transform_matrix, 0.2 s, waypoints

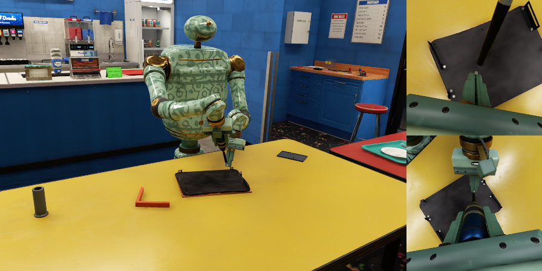R 539 -152 220, -30 43 -85, 67 73 14, 36. L 479 -65 85, 23 -32 -92, -82 -57 -1, 2. Base. Camera 1611 -907 661, -81 50 -30, 52 85 3
right matrix: -0.684 0.666 -0.298 0.539 0.525 0.733 0.432 -0.152 0.506 0.139 -0.851 0.220; gripper: 0.036
left matrix: 0.522 -0.822 0.228 0.479 -0.758 -0.570 -0.317 -0.065 0.390 -0.008 -0.921 0.085; gripper: 0.002
base: 0.000 0.000 0.000

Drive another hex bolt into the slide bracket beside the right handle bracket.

right matrix: -0.683 0.667 -0.298 0.539 0.526 0.732 0.432 -0.152 0.506 0.139 -0.851 0.221; gripper: 0.000
left matrix: 0.525 -0.821 0.227 0.478 -0.757 -0.572 -0.316 -0.065 0.389 -0.006 -0.921 0.085; gripper: 0.000
